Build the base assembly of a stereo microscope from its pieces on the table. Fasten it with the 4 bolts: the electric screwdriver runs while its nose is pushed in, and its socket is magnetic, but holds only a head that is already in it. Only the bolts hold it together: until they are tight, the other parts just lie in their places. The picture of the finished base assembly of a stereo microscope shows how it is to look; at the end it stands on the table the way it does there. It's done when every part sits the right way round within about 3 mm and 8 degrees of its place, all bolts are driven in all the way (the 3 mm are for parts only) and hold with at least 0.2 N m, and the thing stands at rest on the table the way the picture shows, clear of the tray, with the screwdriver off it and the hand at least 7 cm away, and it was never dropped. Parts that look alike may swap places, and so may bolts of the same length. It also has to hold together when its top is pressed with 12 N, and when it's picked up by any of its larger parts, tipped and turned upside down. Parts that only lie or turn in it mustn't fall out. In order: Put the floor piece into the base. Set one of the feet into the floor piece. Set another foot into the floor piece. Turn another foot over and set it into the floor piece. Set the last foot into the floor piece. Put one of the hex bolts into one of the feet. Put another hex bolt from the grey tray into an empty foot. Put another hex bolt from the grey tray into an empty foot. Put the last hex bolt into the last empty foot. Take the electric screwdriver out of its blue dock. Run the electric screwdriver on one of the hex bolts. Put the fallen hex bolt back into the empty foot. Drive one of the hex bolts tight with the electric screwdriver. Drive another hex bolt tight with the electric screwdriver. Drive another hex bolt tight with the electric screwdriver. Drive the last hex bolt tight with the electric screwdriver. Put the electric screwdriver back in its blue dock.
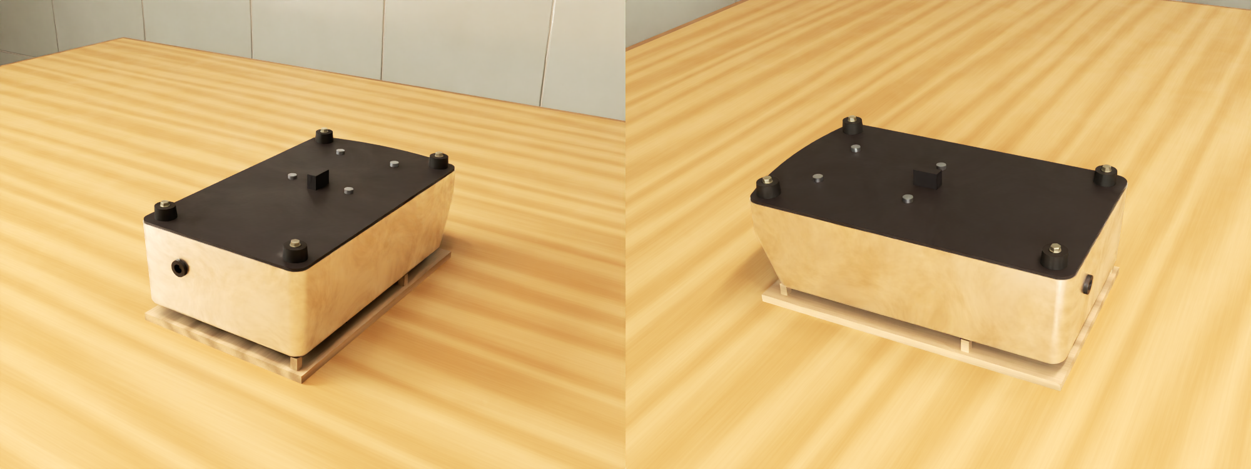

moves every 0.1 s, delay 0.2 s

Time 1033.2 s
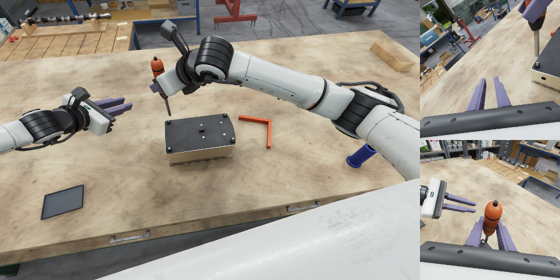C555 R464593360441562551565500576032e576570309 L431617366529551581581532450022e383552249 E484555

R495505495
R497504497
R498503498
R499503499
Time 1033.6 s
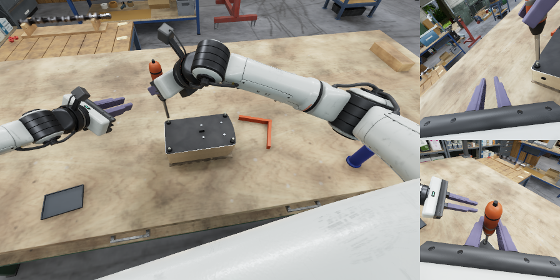C555 R463595359441562551565500576032e575570309 L431617366529551581581532450022e383552249 E484555

R500502499
hold
hold
hold
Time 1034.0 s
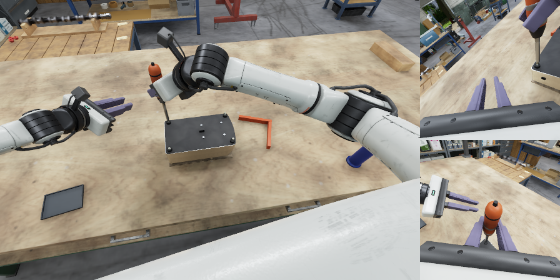C555 R462596358441562551565500576032e574571309 L431617366529551581581532450022e383552249 E484555

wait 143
R501499500
R501500501
hold
hold
hold
hold
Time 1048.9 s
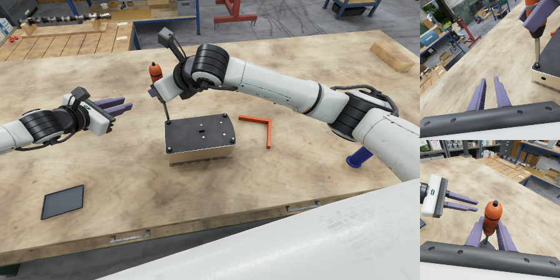C555 R463596359441562551565500576032e575571309 L431617366529551581581532450022e383552249 E484555

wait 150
R500501500
hold
R500501499
R500501499
R500501500
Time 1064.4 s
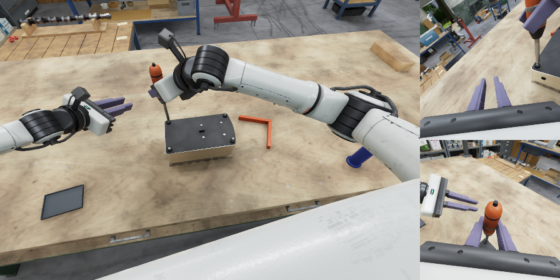C555 R463597359441562551565500576032e575572309 L431617366529551581581532450022e383552249 E484555

R501501500
R501502500
R500499500
hold
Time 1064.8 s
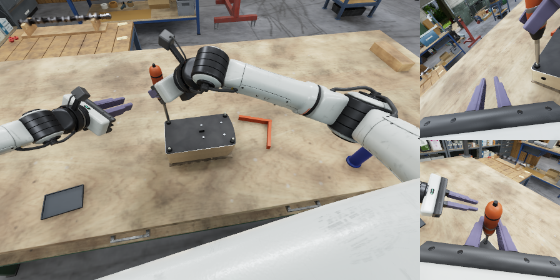C555 R463597359440562551565500576032e575572309 L431617366529551581581532450022e383552249 E484555

hold
hold
hold
hold
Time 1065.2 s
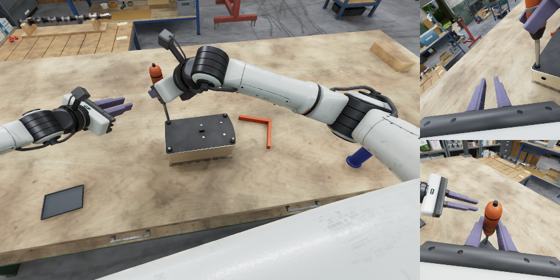C555 R463597359441562551565500576032e575572309 L431617366529551581581532450022e383552249 E484555

hold
hold
hold
hold
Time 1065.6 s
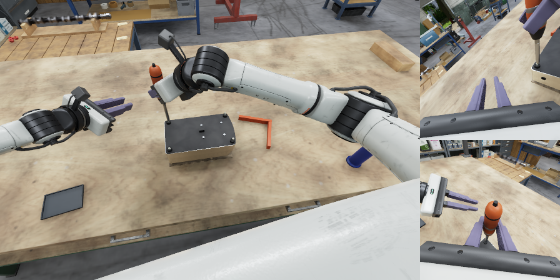C555 R463597359441562551565500576032e575572309 L431617366529551581581532450022e383552249 E484555

hold
hold
hold
hold
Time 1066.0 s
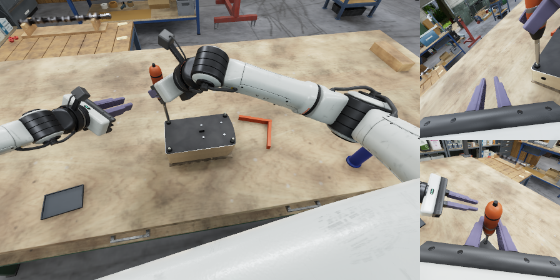C555 R463597359441562551565500576032e575572309 L431617366529551581581532450022e383552249 E484555

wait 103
R501500500
hold
R501501500500501500500
R501502500500504500500
R501502501500508499500
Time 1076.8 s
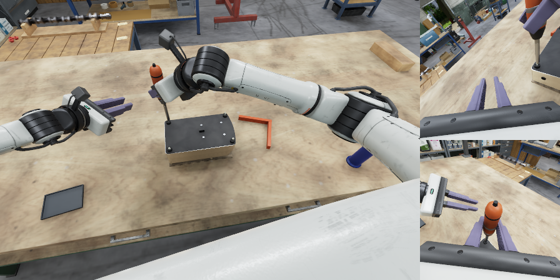C555 R463597359441562551565500576032e575572309 L431617366529551581581532450022e383552249 E484555

R501502502500513499500
R502502502500516500500
R503501501500517500500
R503501501499517500500
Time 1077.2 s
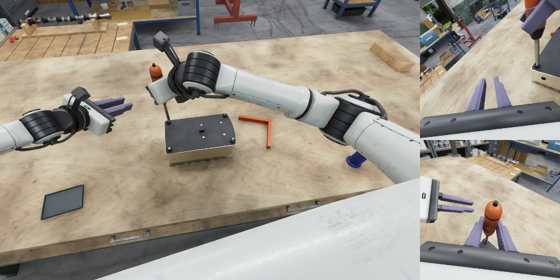C555 R463597360449562560576500565032e571573308 L431617366529551581581532450022e383552249 E484555

R502501502499517500500
R502501501500517500500
R503501501500517499500
R504501502499517499500
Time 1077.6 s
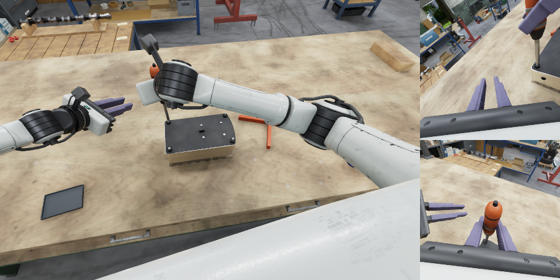C555 R464597360466562570590501543032e561576307 L431617366529551581581532450022e383552249 E484555

R504501502499517500500
R503500501500516500500
R502500500500512499500
R501500500500508500500
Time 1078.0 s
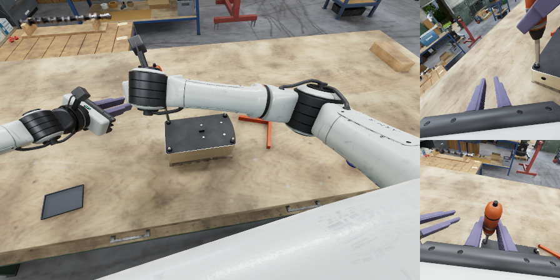C555 R466597361485563577598501518032e551569310 L431617366529551581581532450022e383552249 E484555

hold
R500500500500501500500
hold
hold
